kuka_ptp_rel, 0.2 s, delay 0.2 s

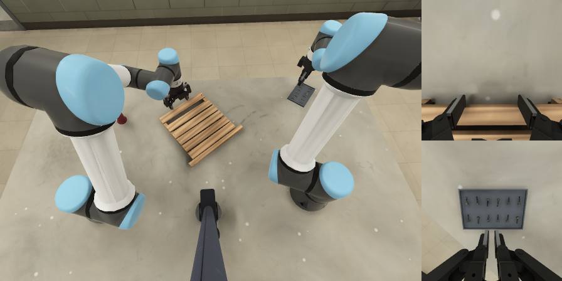R joints -23 18 112 130 90 -73, 602 -504 76, 1 0 -100, -77 64 0, 10. L joints 18 23 113 136 90 54, 532 123 34, 0 0 -100, 59 -81 0, 85. Camera -97 -3 844, 45 -2 -89, -5 -100 0

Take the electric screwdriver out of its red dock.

R: GRIP(9.8)
L: PTP_REL {A1 0.27, A2 -0.14, A3 0.23, A4 0.10, A5 0.00, A6 0.26}
